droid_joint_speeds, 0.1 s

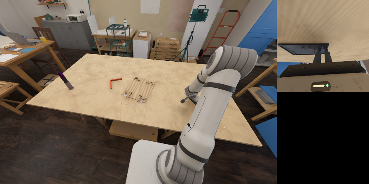R joints 15 36 119 -120 22 146, 600 -223 23, 45 -46 -77, 72 70 1, 11. Torso joints 405. Base. Head 10 48. Camera 1 164 675, 66 12 -74, 18 -98 0

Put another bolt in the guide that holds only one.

[0.00, 0.01, 0.01, -0.04, 0.01, 0.05, 0.90, 0.000, 0.000, 0.000, 0.00, 0.00, 0.00]
